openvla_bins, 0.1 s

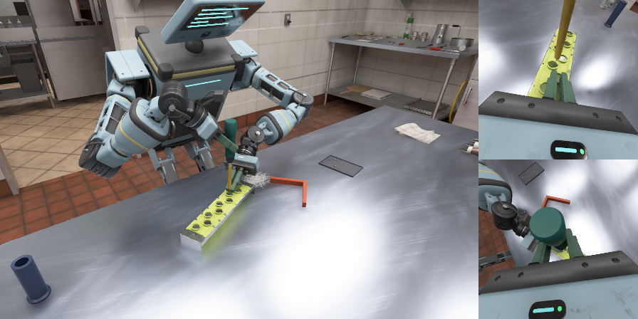R -23 -42 816, 67 52 54, 30 47 -83, 29. L -27 91 925, -35 80 -49, -92 -20 35, 7. Base. Camera 601, 0 -87 -49

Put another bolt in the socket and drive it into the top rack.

131 132 124 128 146 136 0 128 128 128 128 128 128 20 128 128 128
